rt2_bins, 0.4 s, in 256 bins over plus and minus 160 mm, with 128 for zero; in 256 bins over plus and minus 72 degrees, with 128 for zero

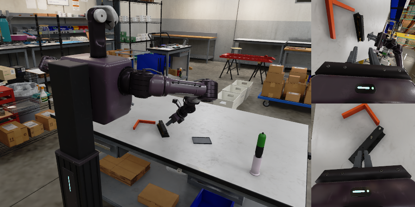R 526 -103 75, 0 67 -74, 100 -3 -2, 6. L 435 137 170, 37 -78 -50, 22 -45 86, 32. Base. Camera -654 -758 719, 79 51 -35, 55 -84 2

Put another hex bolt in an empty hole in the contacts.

0 128 150 124 128 128 128 255 128 128 128 128 128 128 181 128 128 128
